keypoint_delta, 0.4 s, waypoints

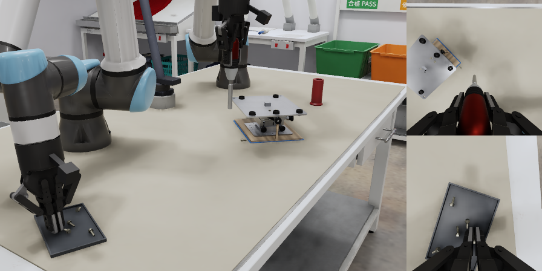R -268 402 664, 11 99 -10, -65 -1 -76, 3. L 74 177 1075, -1 100 3, -54 2 -84, 38. Camera 433, 0 34 94, 100 0 0

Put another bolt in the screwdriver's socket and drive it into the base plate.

R501486500497500499503500505 L500499500505500508495500492
